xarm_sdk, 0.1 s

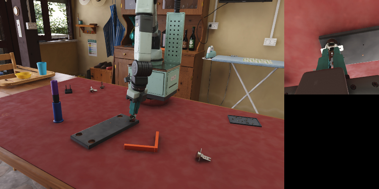R 345 76 831, -3 -20 -98, 99 -14 -1, 12. Camera 1125 572 1240, -82 -47 -33, -51 86 2
arm.set_servo_cartesian([344.6, 75.5, 831.1, -179.7, 11.6, 82.0])
arm.set_gripper_position(105)

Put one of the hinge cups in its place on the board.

arm.set_servo_cartesian([344.1, 73.3, 828.1, -179.7, 11.6, 82.0])
arm.set_gripper_position(0)
